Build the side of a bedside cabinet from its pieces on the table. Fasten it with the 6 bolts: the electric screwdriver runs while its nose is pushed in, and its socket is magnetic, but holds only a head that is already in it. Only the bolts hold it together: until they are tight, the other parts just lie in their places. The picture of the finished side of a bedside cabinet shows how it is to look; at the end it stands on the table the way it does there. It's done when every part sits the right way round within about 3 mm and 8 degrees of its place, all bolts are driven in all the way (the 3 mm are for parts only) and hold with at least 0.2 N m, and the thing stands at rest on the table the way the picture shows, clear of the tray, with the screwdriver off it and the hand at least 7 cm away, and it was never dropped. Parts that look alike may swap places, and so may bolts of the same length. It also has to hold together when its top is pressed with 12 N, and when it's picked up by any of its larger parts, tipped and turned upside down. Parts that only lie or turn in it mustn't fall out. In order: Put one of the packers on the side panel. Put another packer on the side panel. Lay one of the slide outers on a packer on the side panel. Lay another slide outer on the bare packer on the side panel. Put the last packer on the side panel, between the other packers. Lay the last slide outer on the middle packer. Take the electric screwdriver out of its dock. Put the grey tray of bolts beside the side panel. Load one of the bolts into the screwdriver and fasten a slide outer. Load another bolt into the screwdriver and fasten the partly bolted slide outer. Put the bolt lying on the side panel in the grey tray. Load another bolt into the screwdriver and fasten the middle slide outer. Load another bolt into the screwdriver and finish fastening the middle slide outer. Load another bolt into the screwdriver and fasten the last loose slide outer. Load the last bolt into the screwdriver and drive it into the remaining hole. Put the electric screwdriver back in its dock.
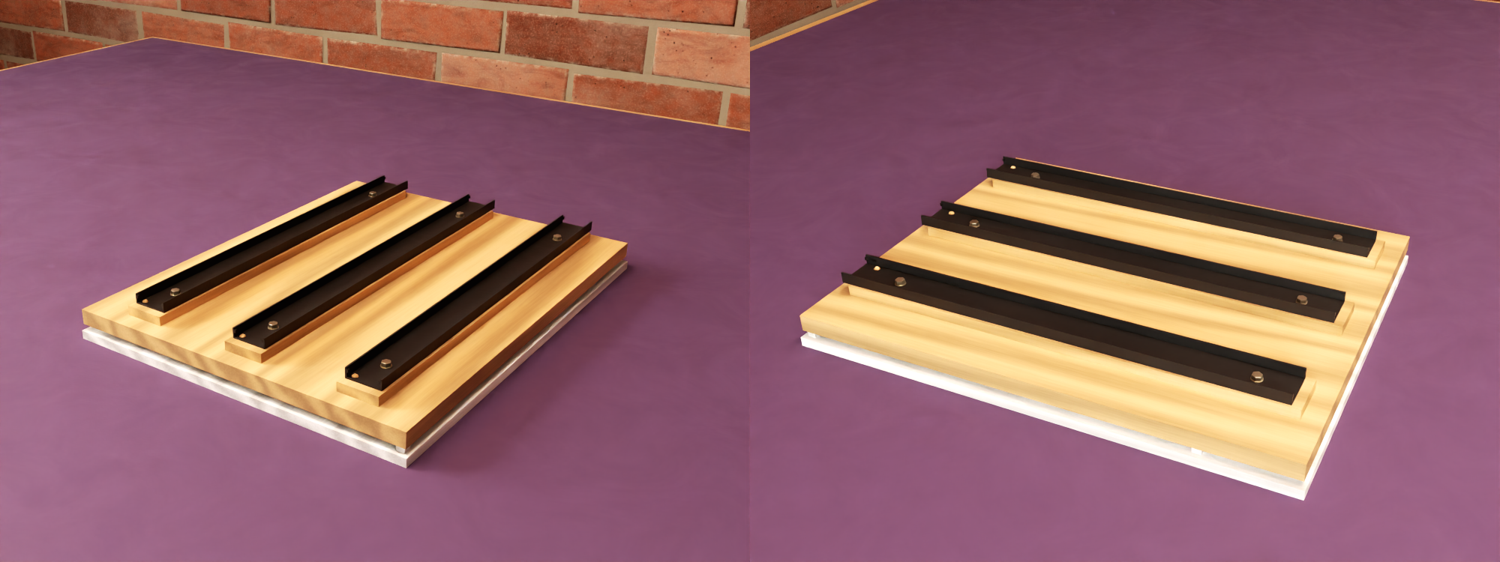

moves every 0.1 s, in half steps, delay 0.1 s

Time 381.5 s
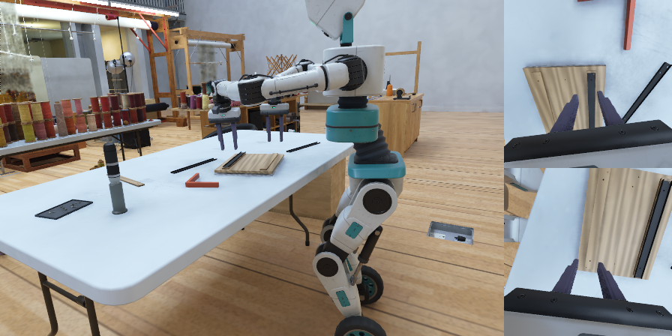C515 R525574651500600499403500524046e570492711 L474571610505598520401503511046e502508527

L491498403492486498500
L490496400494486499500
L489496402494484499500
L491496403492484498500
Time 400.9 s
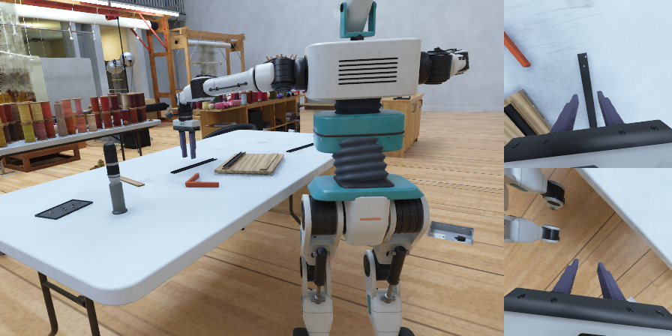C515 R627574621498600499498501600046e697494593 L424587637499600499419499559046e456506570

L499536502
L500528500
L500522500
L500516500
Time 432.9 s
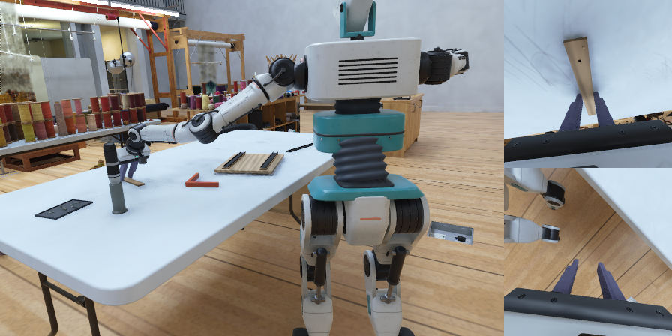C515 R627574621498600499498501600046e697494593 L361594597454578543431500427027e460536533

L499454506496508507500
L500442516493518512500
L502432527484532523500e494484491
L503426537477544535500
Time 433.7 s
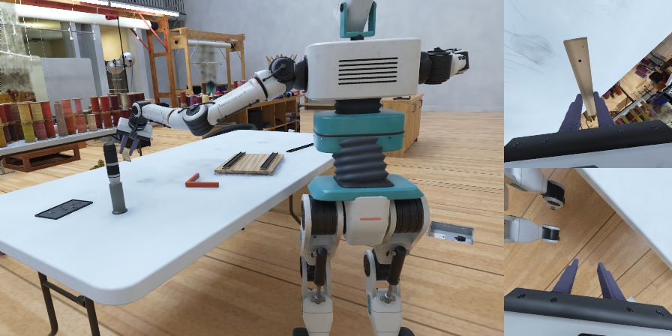C515 R627574621498600499498501600046e697494593 L363566608448571548415457470027e456527528

L505418554462556554500
L505418554461556556500
L507418554460554558500e488466512
L512422554461552556500
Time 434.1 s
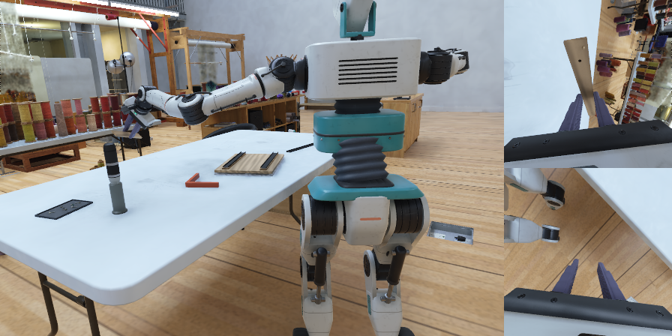C515 R627574621498600499498501600046e697494593 L364549620442562553439424523027e453519529

L521430557461552553500
L537442559460550551500
L550454561463550550500e496482511
L563464559463550545500
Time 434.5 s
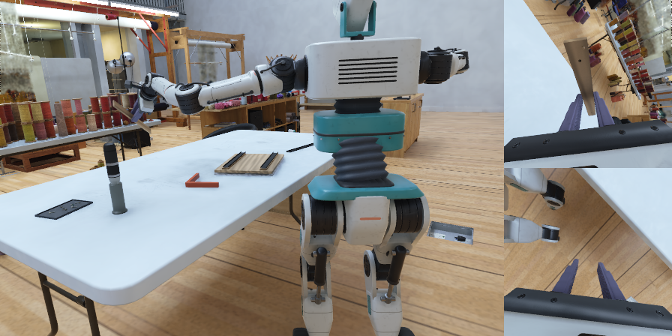C515 R627574621498600499498501600046e697493593 L370534632440555558489423562027e451511532

L571470560464548544500
L574476559466548545500
L574476559468548546500e495486516
L574474559468548546500
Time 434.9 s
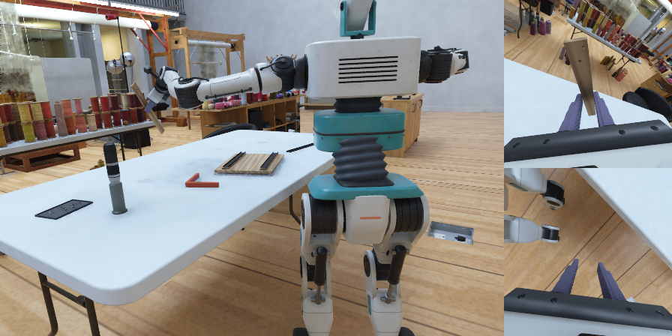C515 R627574621498600499498501600046e697493593 L384527645444552565540448575027e450507534

L576474560468548546500
L578474561469546547500
L576474560472546551500
L576474560472546551500
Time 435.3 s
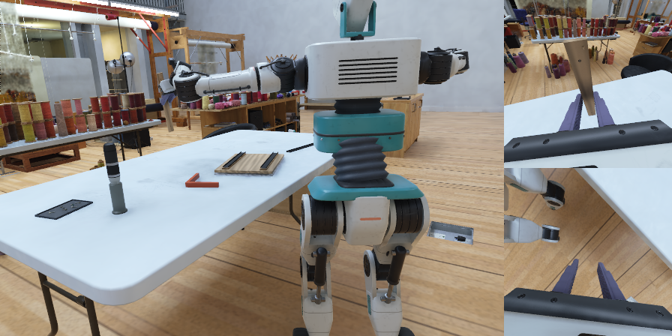C515 R627574621498600499498501600046e697494593 L403521660451549572581494559027e449501541

L575478557473546549500
L578482552473546549500
L584492543475546548500
L586504536475544546500
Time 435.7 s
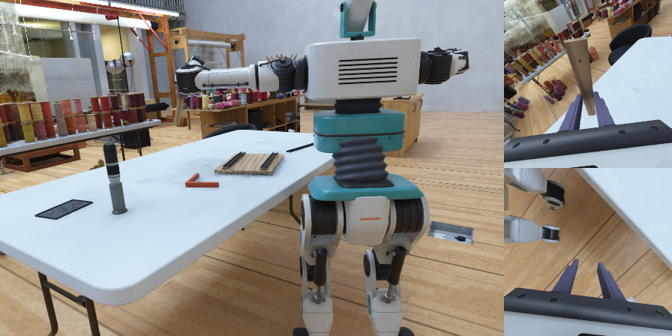C515 R627574621498600499498501600046e697494593 L417516671458548577590532529027e449497546

L589516523475544541500
L592522514476544539500
L570518507482532529500
L530508504493514512500
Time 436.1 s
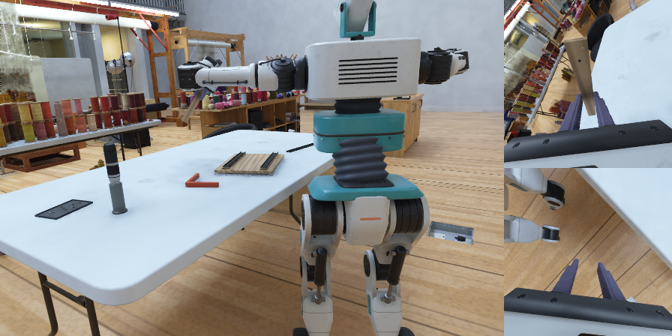C515 R627574621498600499498501600046e697494593 L437519677469551580577563491027e450495550

hold
hold
hold
L507502500498502503500
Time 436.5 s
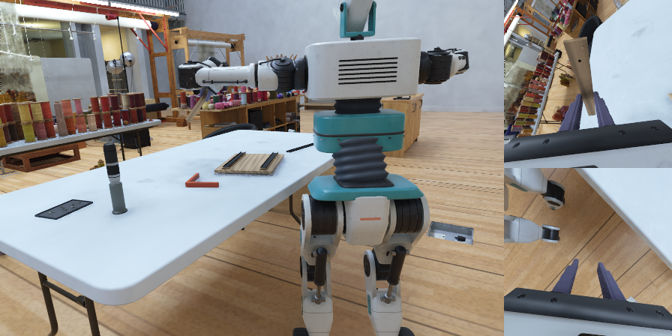C515 R627574621498600499498501600046e697494593 L440520677471552581573566484027e450494550

L540512503491518518500
L576524509483536532500
L593528512482544538500
L597528510482546541500e505480522
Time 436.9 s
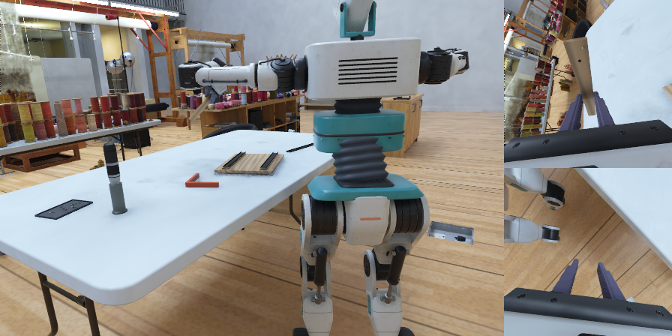C515 R627574621498600499498501600046e697494593 L449522678475553581560574470027e450494552

L595530509485546540500
L597528510486546538500
L598532508486548538500
L598528508488548539500
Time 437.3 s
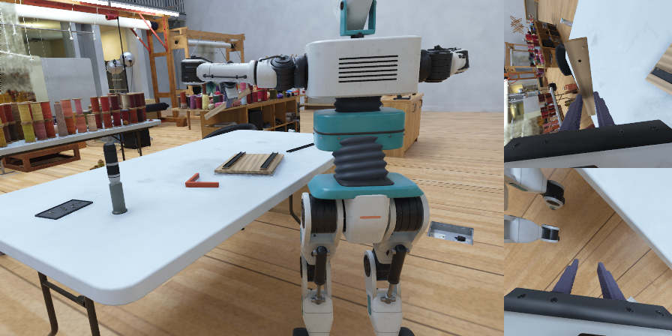C515 R627574621498600499498501600046e697493593 L470529681486557581520581446027e452490558

L595526509492548540500
L594528508493550538500e517480538
L593528500494550536500
L591526492494548536500
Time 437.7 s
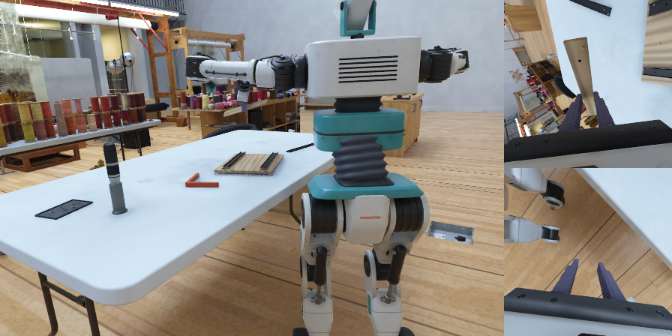C515 R627574621498600499498500600046e697493593 L492535683499561579473576441027e455487566

L589530477494548534500
L586532463495548532500
L585532453495548532500
L582532449496550530500
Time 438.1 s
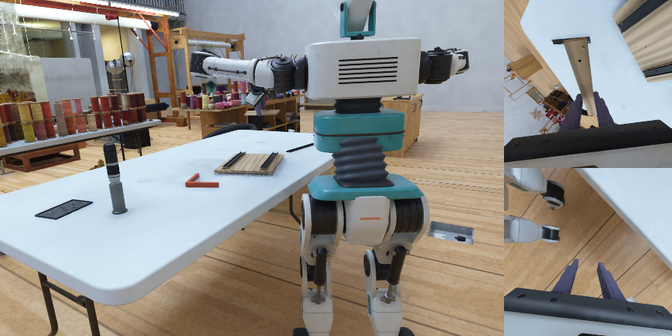C515 R627574621498600499498501600046e697493593 L512541679511565575435561456027e457484572

L579534447495550527500
L578534444498550527500e507510516
L580530445501550526500
L579530447502552524500
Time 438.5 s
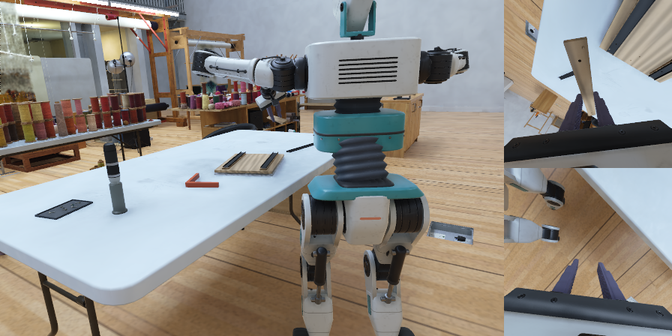C515 R627574621498600499498501600046e697493593 L531548667522571567411543485027e459484575

L579530447502552524500
L581530444504552524500
L579530443506552520500
L579530443507554519500
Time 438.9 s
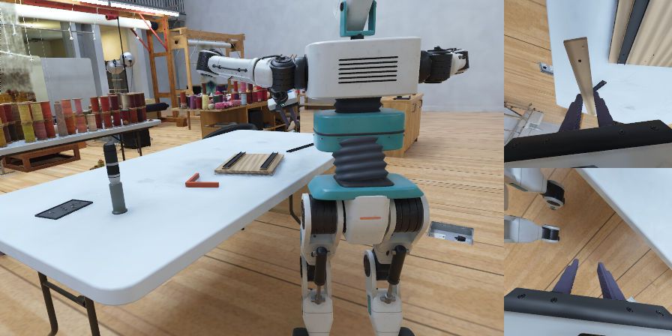C515 R627574621498600499498501600046e697493593 L549555655533575558406524523027e463483581

L581528444510554518500
L578528444510552518500e533506541
L570526449510548515500
L559522456508540510500
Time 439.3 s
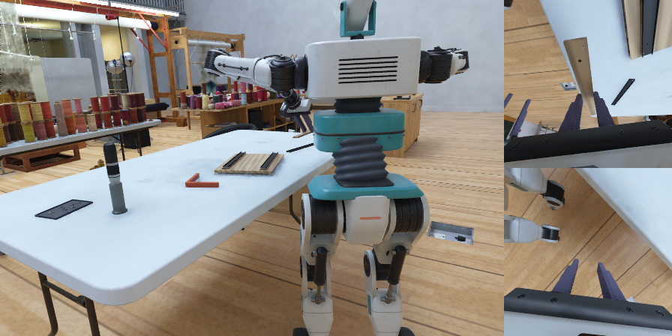C515 R627574621498600499498501600046e697493593 L567562642543577547421508560027e469483590

L542516469506528506500
L526510481505518503500
L512504491503510502500
hold
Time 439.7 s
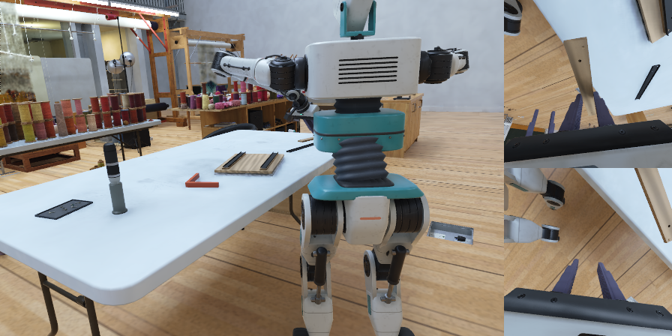C515 R627574621498600499498501600046e697493593 L577565635549577540437500577027e475484596

hold
hold
hold
L497500501 B500500503
R493500503500498500500 L491500499500498500500 B502500513
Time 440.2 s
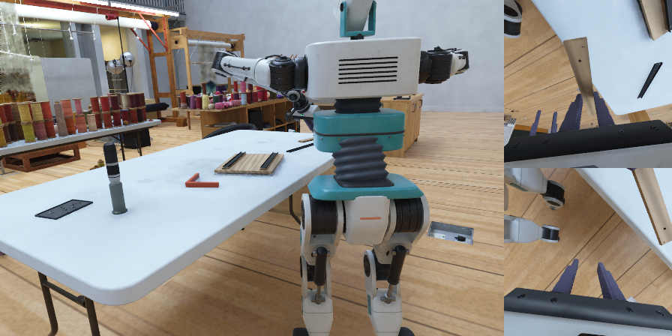C515 R627574621498600499498501600046e697493593 L577565634549577540438499578027e475484596

R479500508500494500500 L478500498500494500500 B504500528
R467500513500490500500 L463500496498490499500 B506500542
R459500513500488500500 L456500492498488499500 B507500553
R462500509500490500500 L460500490500490500500 B508501562
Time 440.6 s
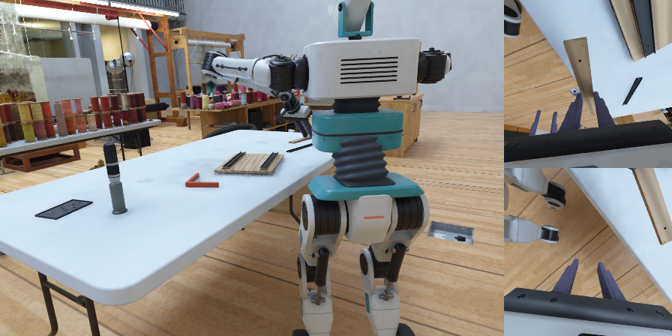C515 R612574628498600499483501599046e688494606 L561565634543577547426500568027e466485585

R468500506500492500500 L468500490500492500500 B509501568
R475500503500494500500 L475500492500492500500 B509501571
R485500502502496501500 L485500493 B509500571
R496498500502498501500 B509500567
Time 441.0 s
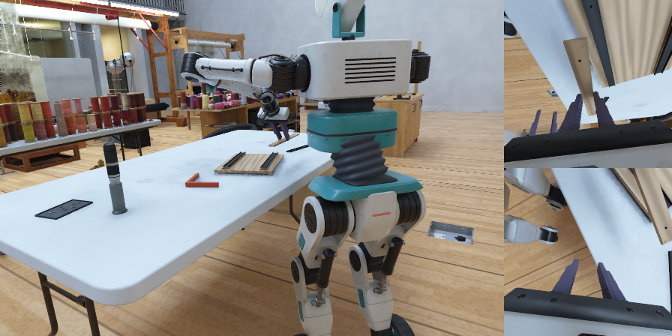C515 R579574635499600498455501589046e655494636 L529565625527577557409500542027e451487548

R504498500 L505500503 B508500560
R513500501500504500500 L514500508500504500500e507490519 B506501551
R522500502500506500500 L520500514500506500500 B505501540
R530500504500508500500 L524498519499508502500 B504500526
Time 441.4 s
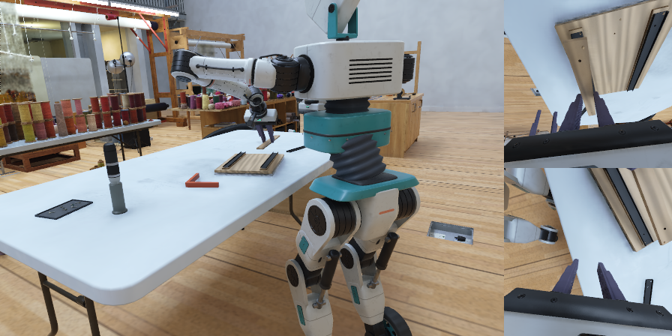C515 R565574636499600498443501582046e640494646 L516566620519577561405500530027e449486534

R539500509500512500500 L532500524499510502500 B502500512
R543500510500512500500 L537500527500512500500
R536500506500510500500 L531498521501510498500
R522500502500506500500 L520500514500506500500
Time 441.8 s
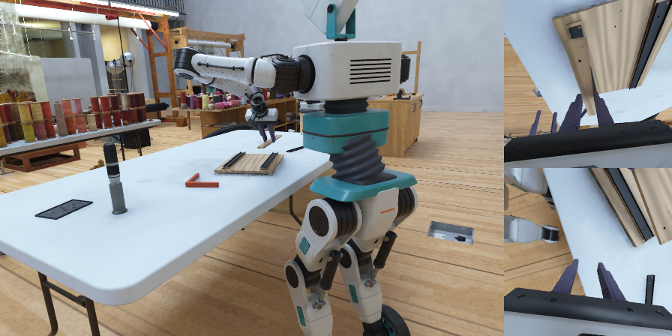C515 R569574637499600499447501585046e642494649 L519565623522578559406500535027e451484537

R509500501 L510502506
R504500500
L500498500
hold
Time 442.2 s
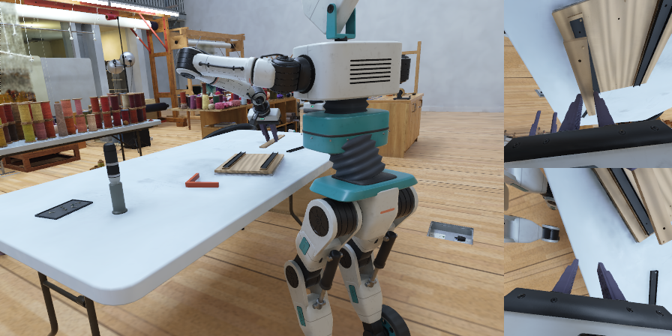C515 R571574638499600499448501586046e646494649 L521566625523578559407500536027e452484540

hold
hold
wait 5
B501500503
R494500499500498500500 L493500496500498500500 B503500512
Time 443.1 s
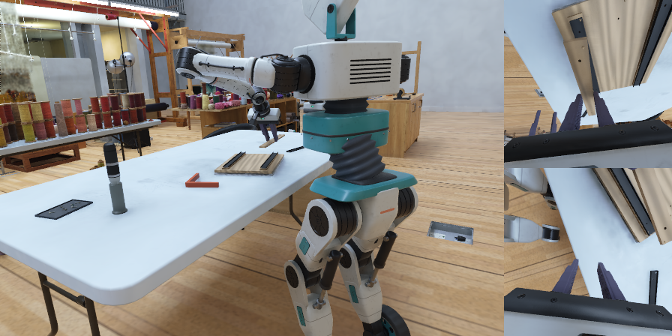C515 R571574638499600499448501586046e646494649 L521565625523578559407500536027e452484540

R480500498500494500500 L484500488500494500500 B506500526
R466500494500492500500 L473500479500492500500 B510500540
R460500492500490500500 L467500473500490500500 B514501551
R463500492500490500500 L469500474500490500500 B516501561
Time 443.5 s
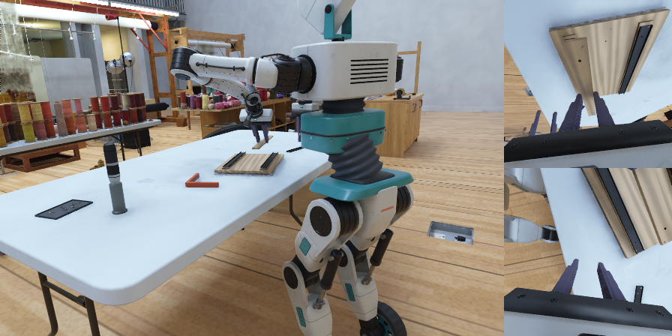C515 R555574638499600498437501577046e632495656 L507565618514578562403499523027e450484529

R468500490500490500500 L475502476500490500500 B517501567
R476500490500492500500 L483500478500492500500 B518501571
R484500492 L490500485 B518501571
R493500496500498500500 L495500492500498500500 B517501568
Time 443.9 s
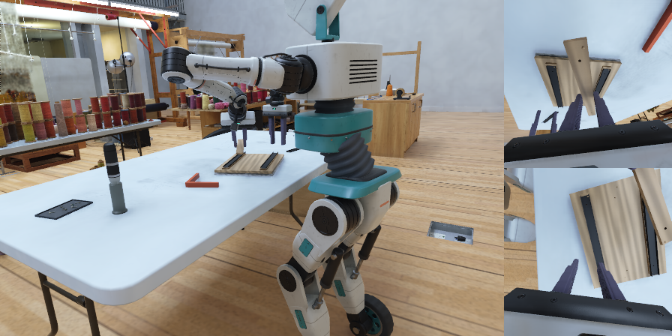C515 R524574633500600498418501557046e594495667 L483565600497578563400500495027e450486499

R502500501 L502500501 B516501562
R510500506502504501500 L505500510500502500500 B514501554
R516500512502506501500 L508500521500506500500 B511501543
R522500518499508502500 L511500528500508500500 B507500530
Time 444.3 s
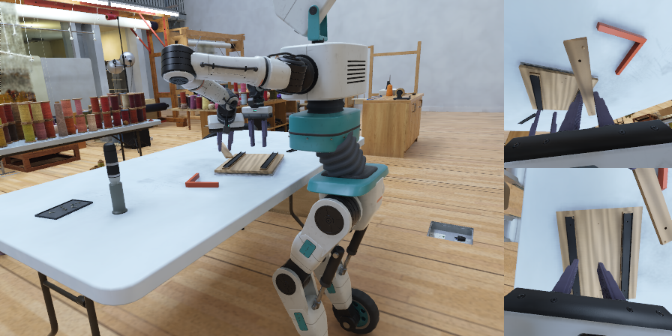C515 R502574626500600499409501542046e560495673 L469566587485577562403500477027e456486478

R529500525499510502500 L516498535500510500500 B504500516
R533500527500512500500 L518498539500512500500
R529500525500510500500 L515500537500510500500e490486543
R521500515500506500500 L511500525500508500500
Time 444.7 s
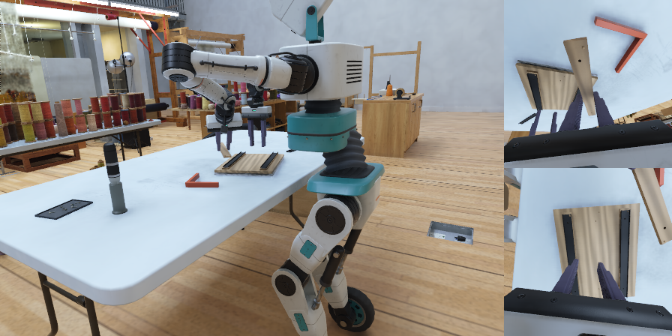C515 R505574629500600498411501545046e562495677 L470566592488578562402500481027e455485482

R511500509500504500500 L506498513
hold
R500500500
hold
hold
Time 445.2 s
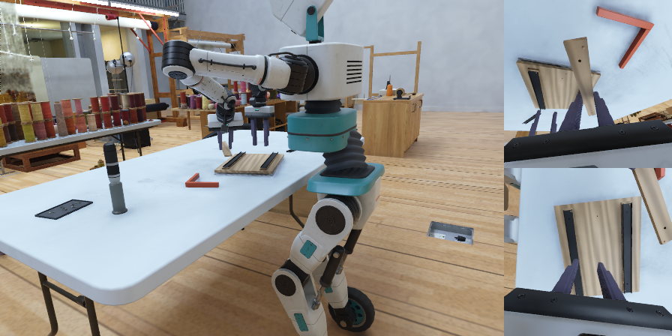C515 R507574631499600498412500548046e566495678 L471565594490578562401500484027e454483487

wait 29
R503500502 L502500504
R513498506 L509500512500504500500
R528494512 L519498526500508500500
R545490522 L531498545500514500500
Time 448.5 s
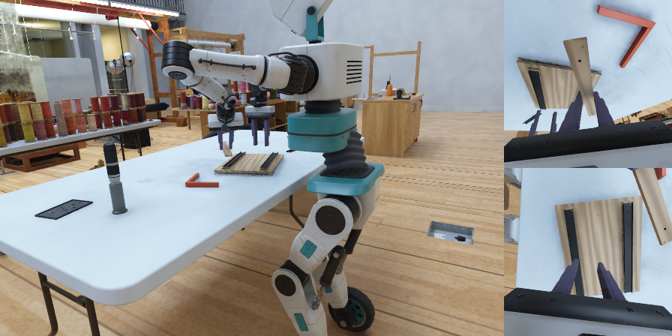C515 R509574632500600498412500548046e567495679 L472565596491578562401500485027e454483488

R561488530 L543500561500520500500
R574486536 L551500570500522500500
R581484540 L557498576500524500500
R586482540 L559500580500526500500e512480596
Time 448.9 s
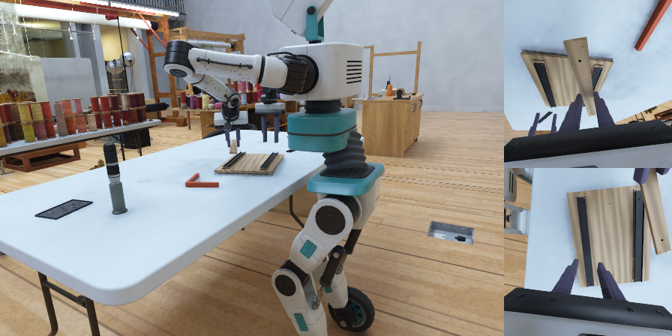C515 R521571638499600498412500548046e583494682 L481565608499578563400500499027e452482503

R582482538 L556502578502526501500
R571484534 L547508568502522501500
R556488527 L538514553503518499500
R539492517 L525520536503512499500
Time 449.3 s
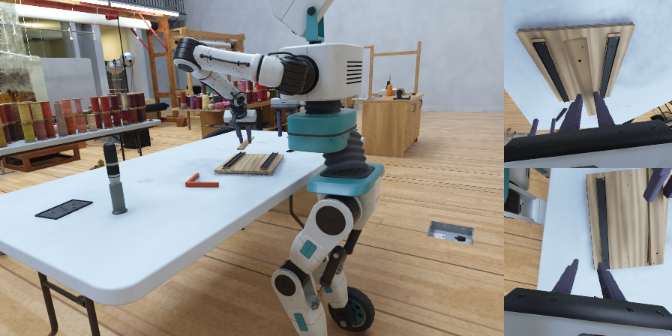C515 R539567646499600498412500548046e607495682 L493566625511578562402500518027e456479523

R524496510 L515522521500508500500
L506520509500504500500
R502500501 L501514503
hold
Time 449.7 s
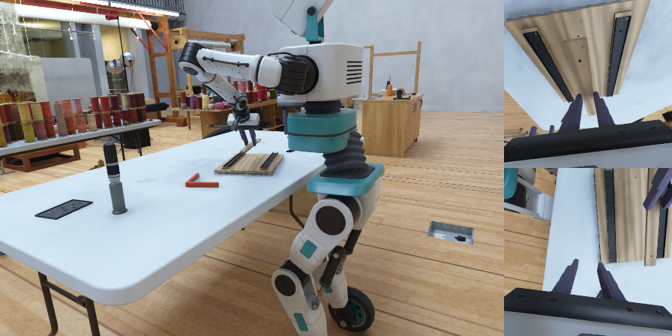C515 R545566649499600498412500548046e615495680 L497571630515578561403500524027e457482530

hold
hold
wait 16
L500504500
L500510500
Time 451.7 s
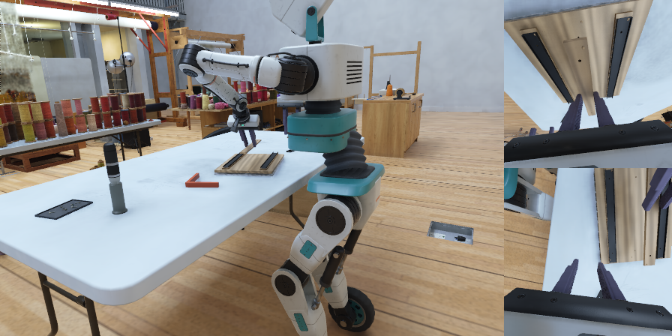C515 R545566649500600498412501548046e614495680 L497572631515578561403500524027e457482530

L500518500
L499528502
L499536502
L500540500
